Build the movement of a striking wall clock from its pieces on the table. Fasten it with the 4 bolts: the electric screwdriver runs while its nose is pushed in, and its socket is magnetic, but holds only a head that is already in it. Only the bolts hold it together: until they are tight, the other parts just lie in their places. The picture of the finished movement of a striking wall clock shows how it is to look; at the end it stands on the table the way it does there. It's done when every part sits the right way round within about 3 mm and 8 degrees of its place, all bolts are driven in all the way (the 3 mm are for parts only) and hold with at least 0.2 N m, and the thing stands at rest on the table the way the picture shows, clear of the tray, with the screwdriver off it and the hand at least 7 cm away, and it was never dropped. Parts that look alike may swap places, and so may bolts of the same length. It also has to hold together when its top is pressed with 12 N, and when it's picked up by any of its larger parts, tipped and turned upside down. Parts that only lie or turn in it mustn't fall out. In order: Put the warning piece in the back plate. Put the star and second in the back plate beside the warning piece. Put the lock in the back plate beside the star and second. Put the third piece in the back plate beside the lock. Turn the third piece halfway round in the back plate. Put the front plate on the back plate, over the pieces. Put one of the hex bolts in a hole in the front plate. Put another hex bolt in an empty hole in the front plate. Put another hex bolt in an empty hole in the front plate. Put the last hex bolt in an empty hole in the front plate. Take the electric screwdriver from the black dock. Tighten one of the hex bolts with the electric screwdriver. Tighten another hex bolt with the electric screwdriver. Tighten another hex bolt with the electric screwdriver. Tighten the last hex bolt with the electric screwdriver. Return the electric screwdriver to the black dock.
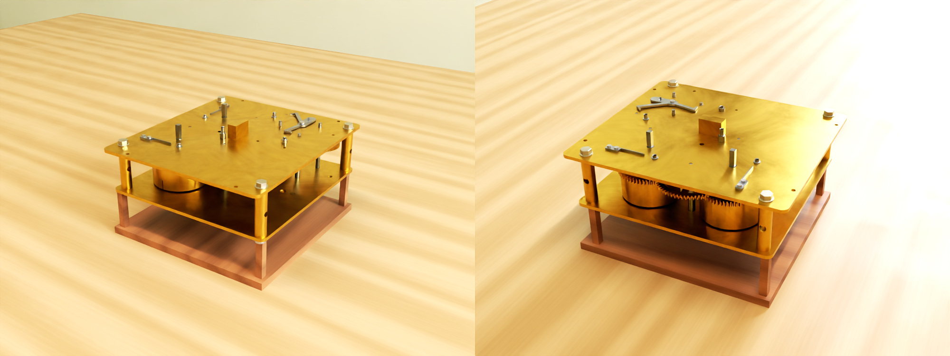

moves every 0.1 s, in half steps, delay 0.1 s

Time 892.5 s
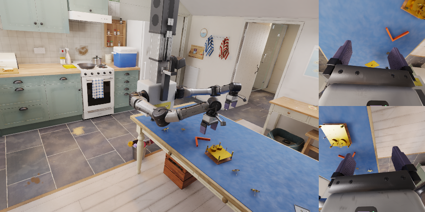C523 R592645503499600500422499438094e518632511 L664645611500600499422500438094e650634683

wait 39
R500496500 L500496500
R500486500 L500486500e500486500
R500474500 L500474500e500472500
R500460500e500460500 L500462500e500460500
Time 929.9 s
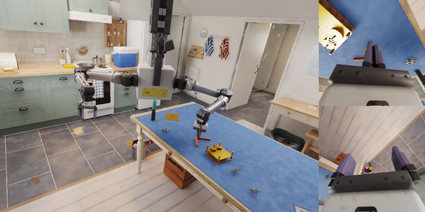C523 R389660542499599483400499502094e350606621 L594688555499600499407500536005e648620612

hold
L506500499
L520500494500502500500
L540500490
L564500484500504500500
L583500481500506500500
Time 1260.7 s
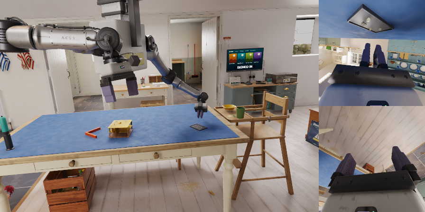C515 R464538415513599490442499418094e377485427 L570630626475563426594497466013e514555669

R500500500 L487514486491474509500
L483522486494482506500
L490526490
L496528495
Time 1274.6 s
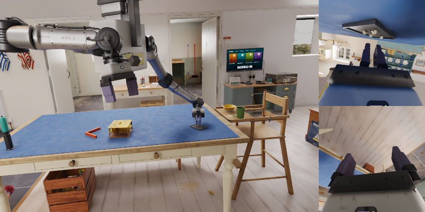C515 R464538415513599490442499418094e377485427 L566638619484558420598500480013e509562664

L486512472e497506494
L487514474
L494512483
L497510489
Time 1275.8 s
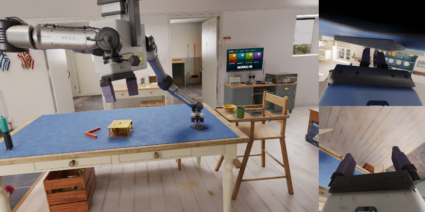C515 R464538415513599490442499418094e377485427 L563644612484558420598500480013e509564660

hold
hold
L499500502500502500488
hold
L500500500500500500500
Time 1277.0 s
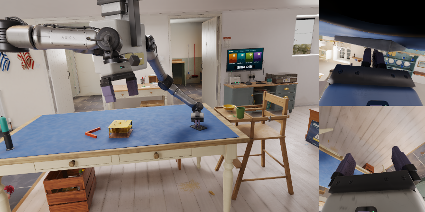C515 R464538415513599490442499418094e377485427 L563644612483558420598500480008e509564660

L500478500
L501470503503500499500
L502470501505500498500
L502464501515500497500
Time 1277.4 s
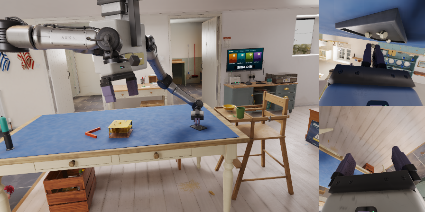C515 R464538415513599490442499418094e377485427 L563639612483559421598500480008e508562663

L501456503526500494500
L501444507533500493500
L501434507533500493500
L501428503533500493500
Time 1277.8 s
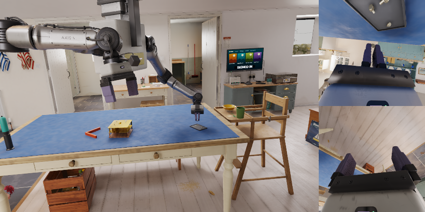C515 R464538415513599490442499418094e377485427 L563626613487577437598500480008e508550678

L499430502532500492500
L501446503524500493500
L500464504518500496500
L499482502
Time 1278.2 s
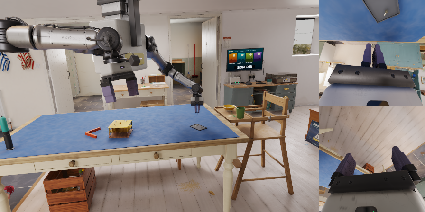C515 R464538415513599490442499418094e377485427 L563615614491587452598499480008e512539684

hold
L500500500
hold
hold
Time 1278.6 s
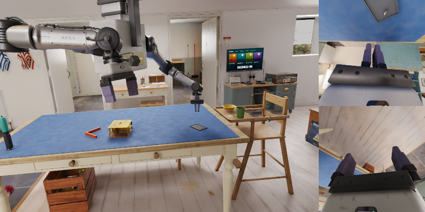C515 R464538415513599490442499418094e377485427 L563614614491588454598500480008e513537685

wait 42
B497499504
B490495513
B482490524
B474485535
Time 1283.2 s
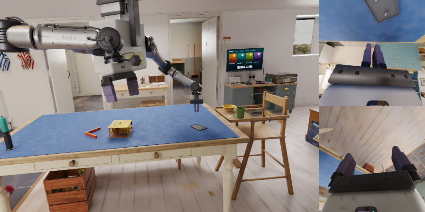C515 R466538416513599490445499417094e377485424 L559614617492588454598500482008e504537687

B466482545
R497500501 B459480554
B452478562
B445478568
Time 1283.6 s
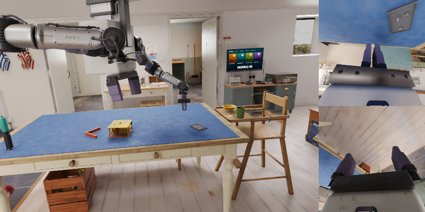C515 R469538420514599492457499410094e381485415 L533614632499588453600500496008e465537694

B439480572
B435482576
B433485578
B432489578
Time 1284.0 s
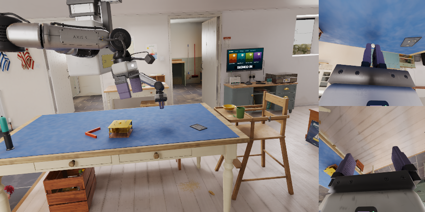C515 R471538429516599495475499403094e385485409 L493614650508588453599500516008e421537698

B434493576
B437497573
B442501568
B447504561
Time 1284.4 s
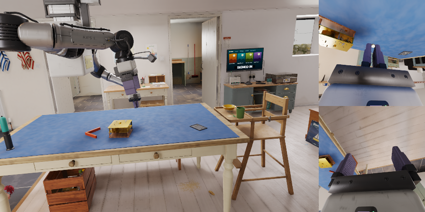C515 R470538447516599499498499400094e391485407 L440614667518588456593500538008e359537698

B455506554
B463506545
B472505535
B480505524
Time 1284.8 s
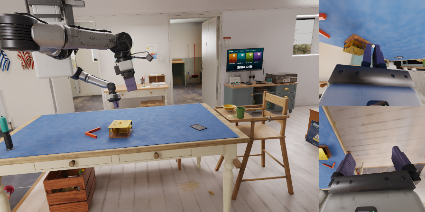C515 R466538464516599501514499401094e395485411 L401614676525588460585500553008e316537692

L502500501 B490503513
hold
hold
hold
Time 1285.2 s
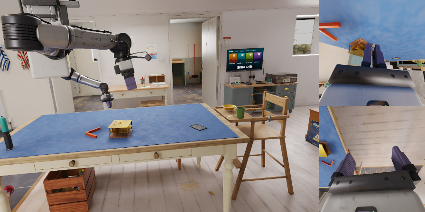C515 R465538469516599502519499402094e396485413 L390614677527588461582500557008e304537690

hold
R500500500
hold
hold
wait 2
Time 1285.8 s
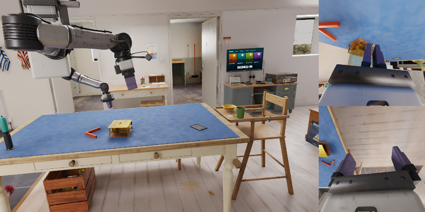C515 R465538469516599502519499402094e396485413 L390614677527588461582500557008e304537690

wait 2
L501500498500502500500
L502500492503510499500
L502498485506518501500
L504500477509526500500
L504500472511532501500
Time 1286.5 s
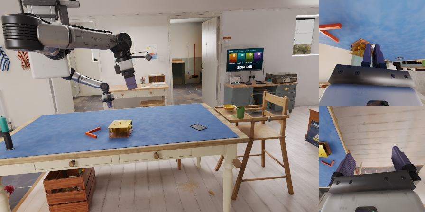C515 R465538469516599502519499402094e396485413 L390614676524589461586499551008e305537690

L504500472511534501500
L506498473511534501500
L504498472511534501500
L504498472512536500500
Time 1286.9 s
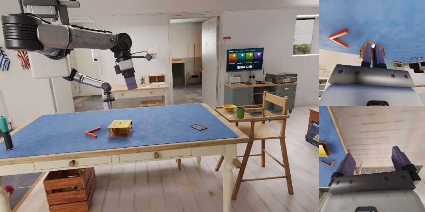C515 R465538469516599502519499402094e396485413 L391614670514592464596496528008e309540690

L504500472512536500500
L504498472511534501500
L504500472511534501500
L505500475511534501500
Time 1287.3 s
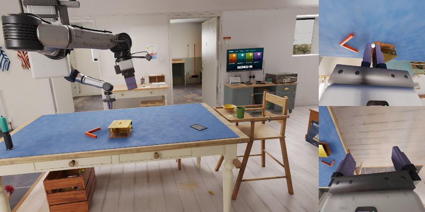C515 R465538469516599502519499402094e396485413 L392613663504595470600495498008e315543690

L506498473511534501500
L506496473511534501500
L506498473512534500500
L506500473512534500500
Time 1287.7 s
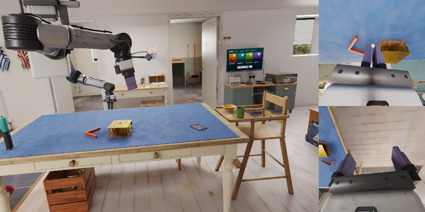C515 R465538469516599502519499402094e396485413 L393613658497597477597497475008e319545689

L507500472510534499500
L507498472507534495500
L506498473507534492500
L506498473507534492500
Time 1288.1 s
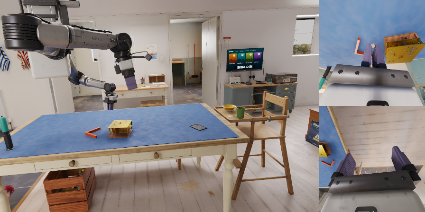C515 R465538469516599502519499402094e396485413 L395613652494599486587498451008e323548687

L507498474507534492500
L508498473505534491500
L508498473506534490500
L509498471506534490500
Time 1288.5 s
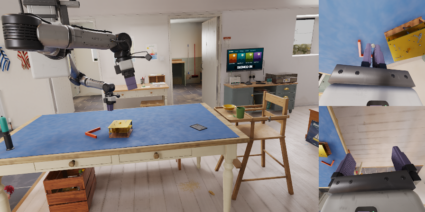C515 R465538469516599502519499402094e396485413 L396612645499600492569495428008e326550686

L509498471505534491500
L509498471505534491500
L508498473506534490500
L508498473506534490500
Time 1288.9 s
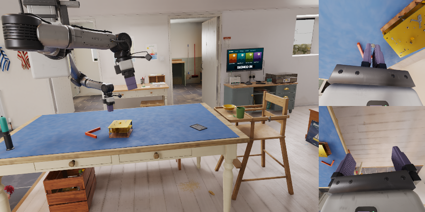C515 R465538469516599502519499402094e396485413 L398612640503600496551495414008e329551685

L509500475505534491500
L508502477507534492500
L506502481508534490500
L506504481506534490500
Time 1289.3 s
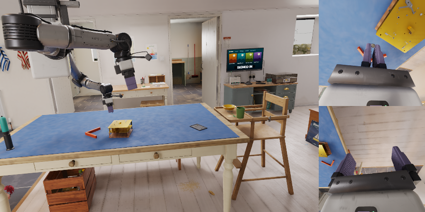C515 R465538469516599502519499402094e396485413 L400612634510600499527496404008e331552684

L506510476504528493500
L508518473503518495500
L506532481502510497500
L501542494
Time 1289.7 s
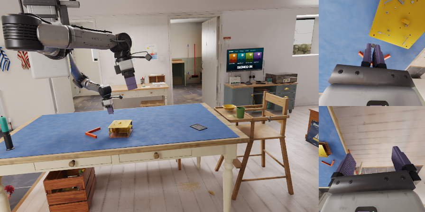C515 R465538469516599502519499402094e396485413 L401614629516599500506499400008e333554682

L498540499e502506492
L498530499
L500514500
hold
